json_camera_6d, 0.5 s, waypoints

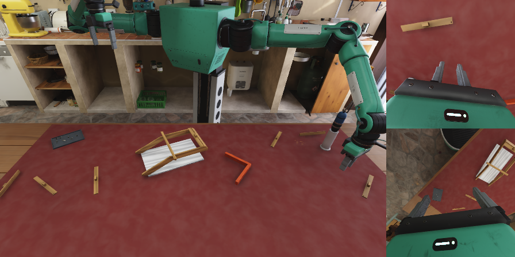R -386 -370 889, -1 80 60, 85 32 -41, 110. L 619 150 825, -1 80 60, -88 28 -38, 32. Base. Camera 700, 1 -80 -60
{"right": {"position": [-0.386, -0.370, 0.889], "rotation": [0.520, -0.510, 0.685, 0.854, 0.317, -0.413], "gripper": 0.110}, "left": {"position": [0.619, 0.150, 0.825], "rotation": [0.470, 0.531, -0.705, -0.882, 0.278, -0.379], "gripper": 0.032}, "base": [0.000, 0.000, 0.000]}

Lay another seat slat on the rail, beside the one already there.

{"right": {"position": [-0.386, -0.370, 0.888], "rotation": [0.520, -0.510, 0.685, 0.854, 0.318, -0.412], "gripper": 0.110}, "left": {"position": [0.720, 0.184, 0.812], "rotation": [0.690, 0.436, -0.578, -0.724, 0.410, -0.554], "gripper": 0.032}, "base": [0.000, 0.000, 0.000]}
